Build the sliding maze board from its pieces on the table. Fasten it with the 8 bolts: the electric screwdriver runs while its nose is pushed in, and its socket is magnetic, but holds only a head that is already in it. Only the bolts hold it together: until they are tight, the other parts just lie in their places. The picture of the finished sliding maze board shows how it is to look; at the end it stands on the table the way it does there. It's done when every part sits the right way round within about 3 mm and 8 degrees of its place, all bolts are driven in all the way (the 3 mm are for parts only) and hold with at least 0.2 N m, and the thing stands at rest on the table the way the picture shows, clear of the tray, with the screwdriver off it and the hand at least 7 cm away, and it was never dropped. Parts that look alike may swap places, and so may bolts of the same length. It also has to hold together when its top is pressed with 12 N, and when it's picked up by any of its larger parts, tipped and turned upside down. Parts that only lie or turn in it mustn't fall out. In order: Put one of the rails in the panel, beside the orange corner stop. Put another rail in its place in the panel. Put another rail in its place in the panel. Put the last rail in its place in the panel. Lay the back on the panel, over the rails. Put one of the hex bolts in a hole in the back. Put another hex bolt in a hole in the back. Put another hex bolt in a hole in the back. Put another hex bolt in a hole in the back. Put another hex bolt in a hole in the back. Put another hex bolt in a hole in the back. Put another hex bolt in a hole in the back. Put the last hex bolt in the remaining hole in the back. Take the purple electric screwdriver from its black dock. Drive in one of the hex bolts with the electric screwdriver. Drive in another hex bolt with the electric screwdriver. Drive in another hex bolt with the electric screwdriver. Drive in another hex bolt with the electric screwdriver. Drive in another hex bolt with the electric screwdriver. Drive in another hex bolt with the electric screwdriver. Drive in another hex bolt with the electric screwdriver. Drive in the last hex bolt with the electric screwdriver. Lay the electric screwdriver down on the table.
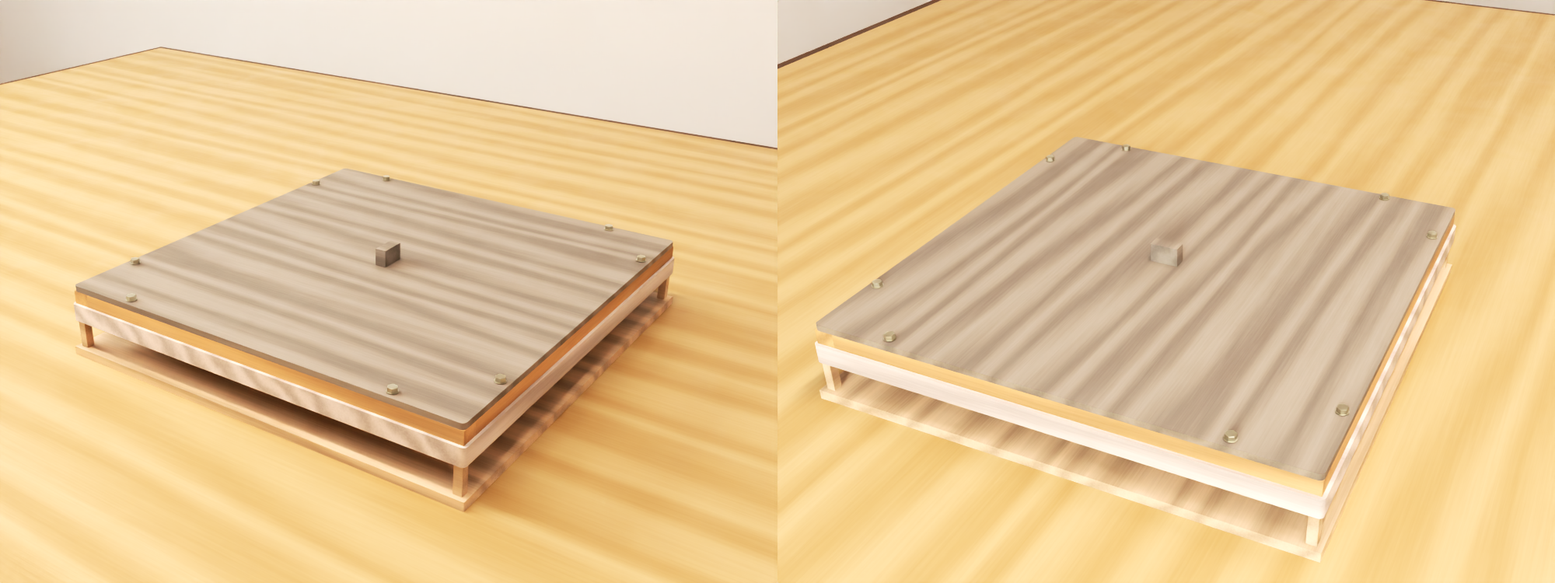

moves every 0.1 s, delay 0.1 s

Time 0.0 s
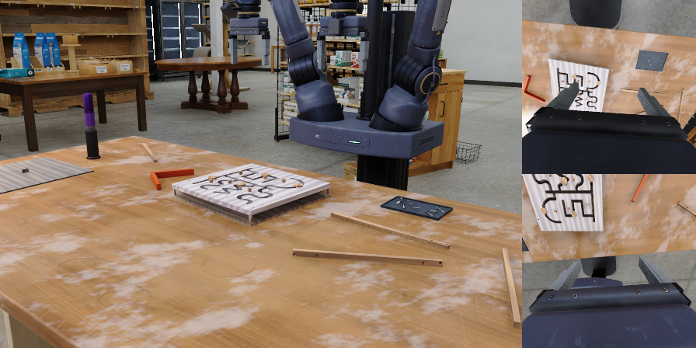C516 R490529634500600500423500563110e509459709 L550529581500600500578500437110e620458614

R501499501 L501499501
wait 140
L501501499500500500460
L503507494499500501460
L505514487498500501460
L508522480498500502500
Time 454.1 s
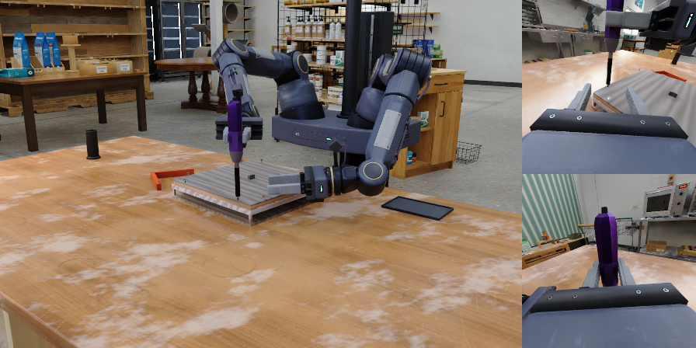C516 R485562525495503400400501505031e475524653 L503590529400509505505499600064e591528572

hold
hold
R500498502499500500500
hold
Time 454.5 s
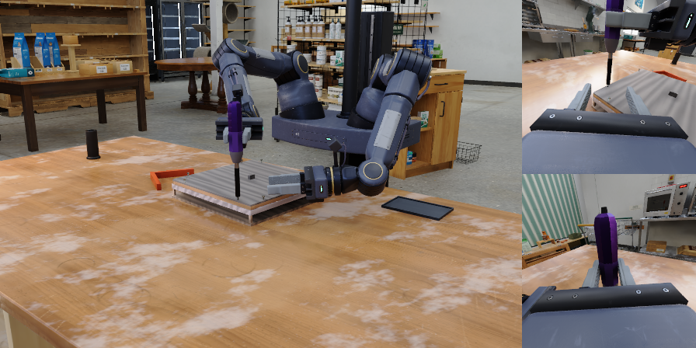C516 R485562525495503400400500505031e475524653 L503590529400509505505499600064e591528572

hold
hold
hold
hold
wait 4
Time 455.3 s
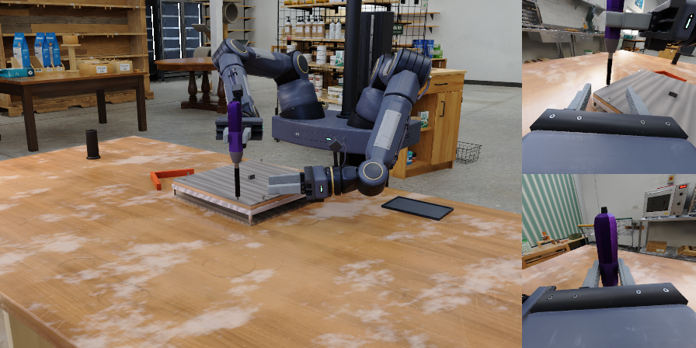C516 R485562526495503400400501505031e475524653 L503590529400509505505499600064e591528572

R499499502
R497499502
R497499502
hold
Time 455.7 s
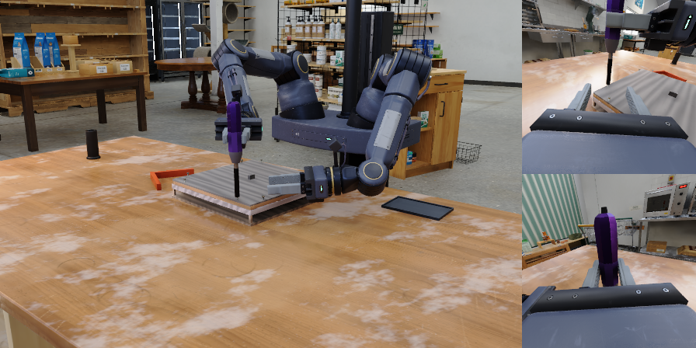C516 R484562526495503400400501505031e475524653 L503590529400509505505499600064e591528572

hold
hold
hold
hold
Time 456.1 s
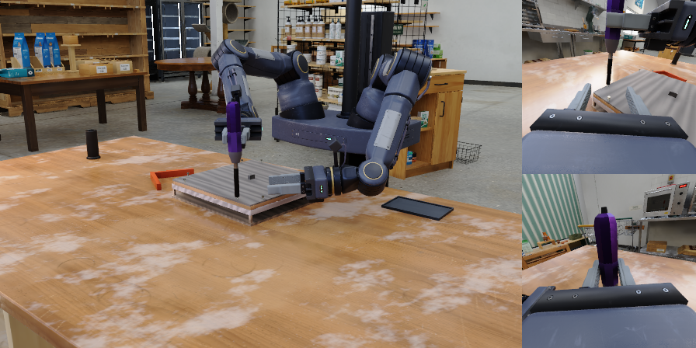C516 R484562526495503400400501505031e475524653 L503590529400509505505499600064e591528572

hold
hold
hold
hold
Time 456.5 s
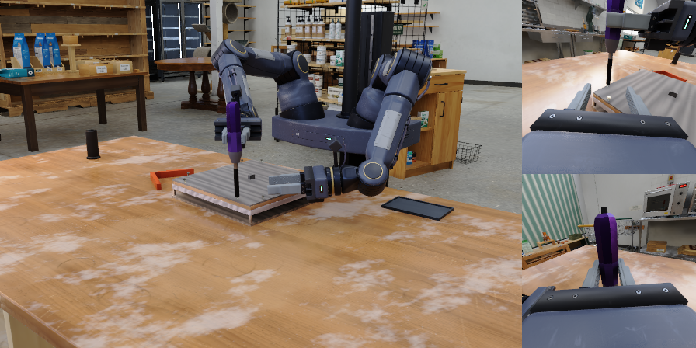C516 R484562526495503400400501505031e475524653 L503590529400509505505499600064e591528572

hold
hold
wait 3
R499499502
R497500502
